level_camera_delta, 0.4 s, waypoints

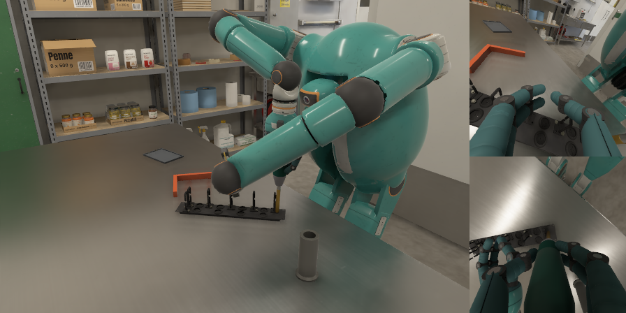R 113 350 833, -4 100 2, 95 4 -32, 25, tips 0 -22 145, 12 19 146, -12 22 146. L -3 413 868, 8 47 88, 97 -22 3, 8, tips 0 13 146, 12 -12 147, -12 -12 147. Base. Camera 1259, -1 36 93, 100 2 0

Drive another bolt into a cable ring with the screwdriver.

R499500500501500499485t500526489i500483494m500475490 L499504500500501500506t500500500i500500500m500486504 B500500500
